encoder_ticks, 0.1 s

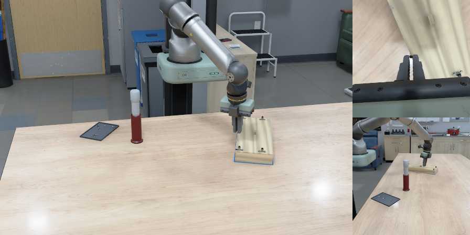R joints 24 64 47 86 -43 56 -108, 601 81 82, -11 10 -99, 61 79 1, 6. Torso joints 563. Base. Camera 2040 -420 771, -90 17 -39, 19 98 0
2316,2777,2579,3031,1555,2681,820,6,563,0,0,2048

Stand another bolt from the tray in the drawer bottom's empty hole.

2311,2789,2571,3023,1549,2673,819,0,563,0,0,2048
